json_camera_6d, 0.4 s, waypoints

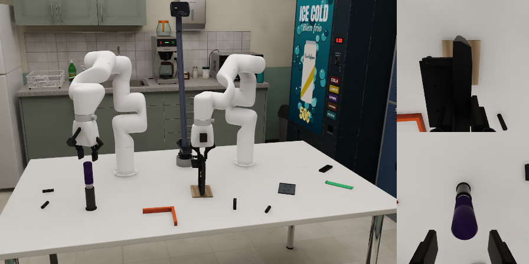R -456 94 1597, -1 96 28, -93 -10 34, 60. L 18 109 1775, 0 96 28, 100 -2 9, 17. Camera 785, 0 -96 -28
{"right": {"position": [-0.456, 0.094, 1.597], "rotation": [-0.355, 0.262, -0.898, -0.935, -0.105, 0.339], "gripper": 0.060}, "left": {"position": [0.018, 0.109, 1.775], "rotation": [-0.089, -0.280, 0.956, 0.996, -0.024, 0.086], "gripper": 0.017}}

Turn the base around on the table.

{"right": {"position": [-0.456, 0.094, 1.597], "rotation": [-0.355, 0.262, -0.898, -0.935, -0.105, 0.339], "gripper": 0.060}, "left": {"position": [0.018, 0.110, 1.776], "rotation": [-0.089, -0.279, 0.956, 0.996, -0.021, 0.087], "gripper": 0.040}}
